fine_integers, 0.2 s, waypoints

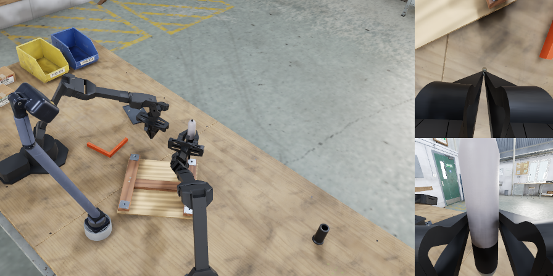R 509 3 189, 89 46 1, 46 -89 1, 32. L 450 187 72, 0 0 -100, -26 97 0, 2. Camera -453 -778 1339, 59 43 -69, 66 -74 10
50862,336,18947,-19531,-4838,-19694,3179,44972,18692,7172,4090,-31139,53,177

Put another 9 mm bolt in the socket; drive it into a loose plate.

50863,335,18947,-19526,-4866,-19699,2142,42670,16772,7384,8494,-30220,37,0
